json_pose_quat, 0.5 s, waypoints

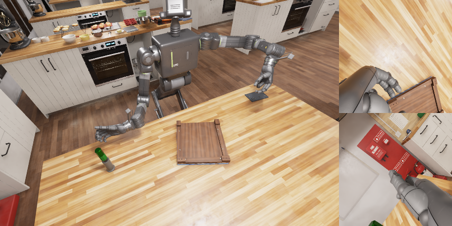R 375 -622 175, 71 -71 -2, -71 -71 -2, 0, tips 64 96 80, 23 81 105, 5 84 111, -13 78 106, -32 69 91. L 506 264 282, 11 -93 -34, -36 -36 86, 33, tips 15 -23 124, 24 -71 125, 6 -70 125, -10 -40 66, -22 -40 60. Base. Camera 1013 -469 850, -68 25 -69, 41 91 -7
{"right": {"position": [0.375, -0.622, 0.175], "rotation": [0.263, 0.656, -0.279, 0.650], "gripper": 0.000, "thumb": [0.064, 0.096, 0.080], "index": [0.023, 0.081, 0.105], "middle": [0.005, 0.084, 0.111], "ring": [-0.013, 0.078, 0.106], "little": [-0.032, 0.069, 0.091]}, "left": {"position": [0.506, 0.264, 0.282], "rotation": [0.554, 0.810, -0.119, 0.152], "gripper": 0.033, "thumb": [0.015, -0.023, 0.124], "index": [0.024, -0.071, 0.125], "middle": [0.006, -0.070, 0.125], "ring": [-0.010, -0.040, 0.066], "little": [-0.022, -0.040, 0.060]}, "base": [0.000, 0.000, 0.000]}

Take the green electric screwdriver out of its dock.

{"right": {"position": [0.405, -0.681, 0.174], "rotation": [0.259, 0.661, -0.277, 0.647], "ring": [-0.014, 0.079, 0.105], "little": [-0.032, 0.068, 0.091]}}
